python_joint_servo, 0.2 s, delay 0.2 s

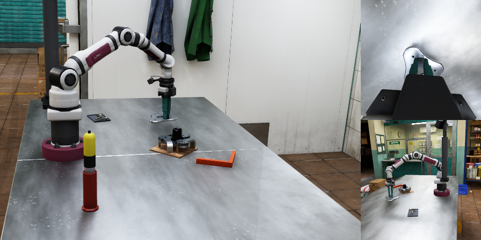R joints -32 57 66 -18 64 61, 449 281 818, 4 2 -100, -72 -69 -4, 13. Camera -17 -1705 1391, 25 93 -28, 97 -25 4
arm.servo_j([-0.561, 0.999, 1.144, -0.313, 1.122, 1.071])
arm.gripper.move(0.013)

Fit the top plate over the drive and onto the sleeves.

arm.servo_j([-0.512, 0.938, 1.180, -0.314, 1.132, 0.720])
arm.gripper.move(0.000)
